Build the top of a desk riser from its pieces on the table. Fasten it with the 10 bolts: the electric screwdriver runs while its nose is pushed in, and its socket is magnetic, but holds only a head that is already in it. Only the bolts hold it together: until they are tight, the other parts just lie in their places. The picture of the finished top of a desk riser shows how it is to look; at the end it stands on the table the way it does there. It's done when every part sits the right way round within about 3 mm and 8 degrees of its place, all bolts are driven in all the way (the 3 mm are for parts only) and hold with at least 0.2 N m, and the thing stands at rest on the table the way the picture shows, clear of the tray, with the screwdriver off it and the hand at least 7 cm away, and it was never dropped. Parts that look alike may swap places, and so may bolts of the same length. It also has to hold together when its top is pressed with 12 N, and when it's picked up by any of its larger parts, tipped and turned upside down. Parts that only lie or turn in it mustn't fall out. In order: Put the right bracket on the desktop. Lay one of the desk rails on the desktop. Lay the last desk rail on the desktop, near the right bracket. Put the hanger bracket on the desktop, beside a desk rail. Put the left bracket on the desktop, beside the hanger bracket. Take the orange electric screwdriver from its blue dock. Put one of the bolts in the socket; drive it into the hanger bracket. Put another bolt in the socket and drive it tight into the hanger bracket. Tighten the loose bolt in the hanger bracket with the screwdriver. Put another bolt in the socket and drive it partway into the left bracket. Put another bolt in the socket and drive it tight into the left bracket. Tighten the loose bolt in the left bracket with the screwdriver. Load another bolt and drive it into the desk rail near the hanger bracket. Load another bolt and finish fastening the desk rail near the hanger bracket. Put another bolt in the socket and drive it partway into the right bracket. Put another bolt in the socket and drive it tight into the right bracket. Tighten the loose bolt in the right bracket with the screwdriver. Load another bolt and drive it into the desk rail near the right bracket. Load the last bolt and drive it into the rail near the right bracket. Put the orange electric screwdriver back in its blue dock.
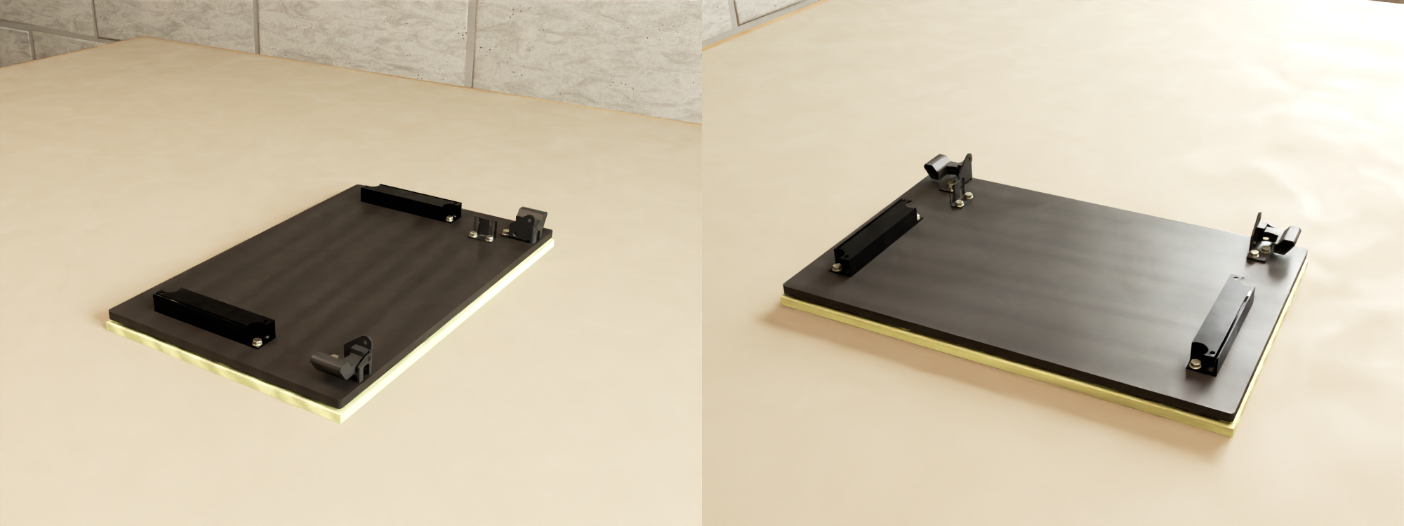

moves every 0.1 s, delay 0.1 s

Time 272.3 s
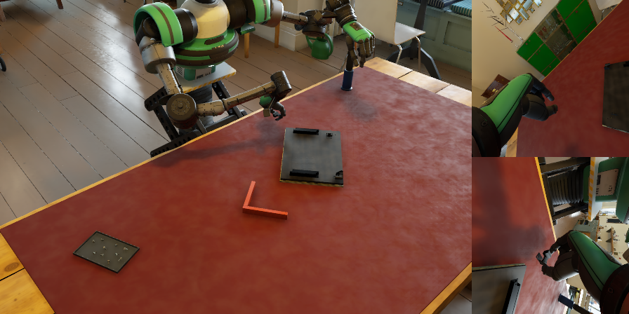C535 R544720637549579537424517563015t515527625i516568625m507545564r490543557l478541552e460691588 L609669632517597480452526584002t515465625i516441625m506456574r490460566l479461559e582671734

Rt501507498
hold
hold
hold
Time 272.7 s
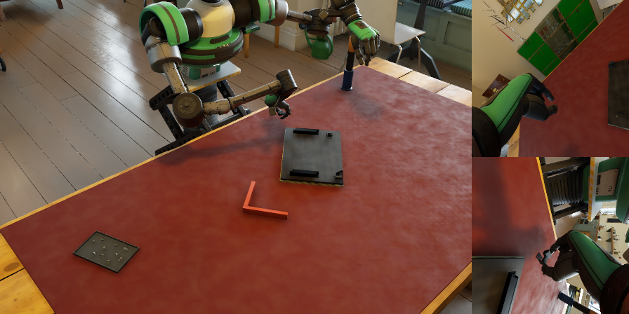C535 R546720639549579537424518563015t515527624i516568625m507545564r490543557l478541552e465691590 L611668633517596480453526584002t515465625i516441625m506456574r490460566l479461559e588671736

hold
L501500501
hold
hold
